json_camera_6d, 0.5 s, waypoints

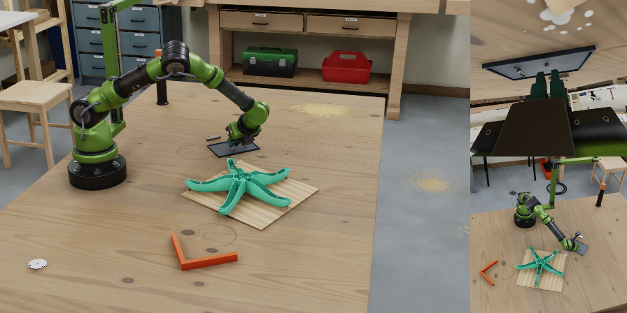R -6 -48 1879, -33 36 87, -88 21 -42, 10. Camera 809, -1 -90 -44
{"arm": {"position": [-0.006, -0.048, 1.879], "rotation": [0.335, 0.908, -0.252, -0.882, 0.208, -0.423], "gripper": 0.010}}

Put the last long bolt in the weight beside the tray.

{"arm": {"position": [-0.005, -0.038, 1.883], "rotation": [0.335, 0.908, -0.252, -0.882, 0.209, -0.422], "gripper": 0.010}}
